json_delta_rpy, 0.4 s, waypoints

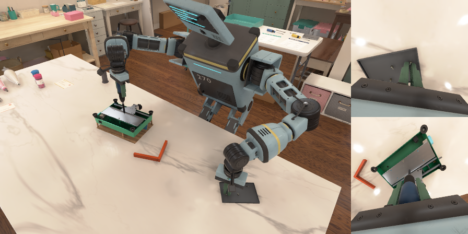R 535 -266 213, 1 0 -100, -17 -99 0, 34. L 552 389 15, 0 0 -100, 25 -97 0, 6. Base. Camera 1126 597 827, -61 -52 -60, -65 76 1

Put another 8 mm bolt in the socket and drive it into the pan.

{"right": {"position": {"x": 0.7, "y": 0.2, "z": -3.4}, "rotation": {"roll": 0.0, "pitch": 0.1, "yaw": 0.0}, "grip": 0.00}, "left": {"position": {"x": 0.0, "y": 0.0, "z": -1.7}, "rotation": {"roll": -0.1, "pitch": 0.0, "yaw": 0.0}, "grip": 0.07}}
